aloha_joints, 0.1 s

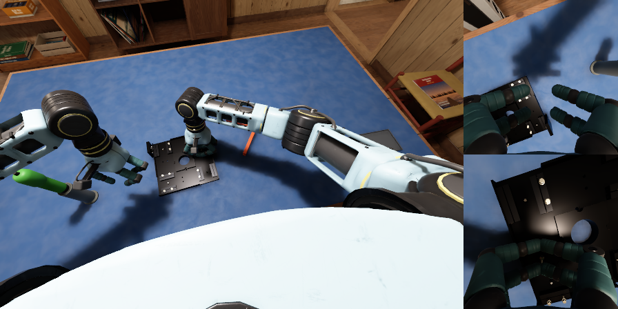R joints 53 5 -73 69 63 -91 -19, 427 28 775, -20 4 -98, 21 98 0, 0, tips 19 -4 109, 19 4 109, -19 4 108, -19 -5 107. L joints 64 64 -74 128 85 -99 -47, 329 233 902, -20 7 -98, 33 94 0, 26, tips 19 21 109, 19 -21 109, -19 -21 109, -19 21 109. Torso joints 690. Base. Camera 114 -12 1369, 43 -10 -90, -22 -97 0
[1.120, 1.125, -1.299, 2.233, 1.476, -1.733, -0.814, 0.23, 0.019, 0.021, 0.109, 0.019, -0.021, 0.109, -0.019, -0.021, 0.109, -0.019, 0.021, 0.109, 0.934, 0.083, -1.277, 1.203, 1.095, -1.596, -0.327, 0.00, 0.019, -0.004, 0.109, 0.019, 0.004, 0.109, -0.019, 0.004, 0.108, -0.019, -0.005, 0.107, 0.690, 0.000, 0.000, 0.000]

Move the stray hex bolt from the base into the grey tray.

[1.120, 1.125, -1.300, 2.232, 1.476, -1.733, -0.814, 0.23, 0.019, 0.021, 0.109, 0.019, -0.021, 0.109, -0.019, -0.021, 0.109, -0.019, 0.021, 0.109, 0.949, 0.091, -1.262, 1.239, 1.109, -1.631, -0.308, 0.00, 0.019, -0.001, 0.107, 0.019, 0.000, 0.106, -0.019, 0.002, 0.106, -0.019, -0.003, 0.106, 0.690, 0.000, 0.000, 0.000]
